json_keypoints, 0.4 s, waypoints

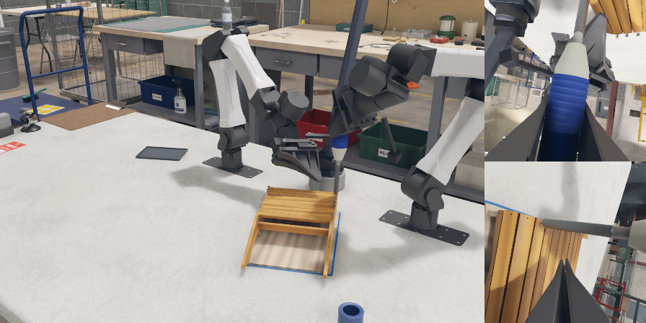R 170 74 107, 52 68 -51, 18 50 85, 3. L 149 112 222, -17 -86 -49, 98 -20 2, 37. Camera 1151 657 618, -71 -59 -38, -64 77 -2
{"right": {"points": [107.3, -7.7, 168.5, 168.2, 68.2, 97.4, 172.3, 79.5, 116.5]}, "left": {"points": [168.7, 214.6, 280.8, 176.5, 106.1, 222.7, 120.5, 117.7, 221.6]}}

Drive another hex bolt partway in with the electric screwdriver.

{"right": {"points": [107.3, -7.6, 168.5, 168.3, 68.3, 97.5, 172.3, 79.5, 116.5]}, "left": {"points": [168.5, 214.8, 280.8, 171.6, 107.3, 222.6, 125.4, 116.9, 221.7]}}
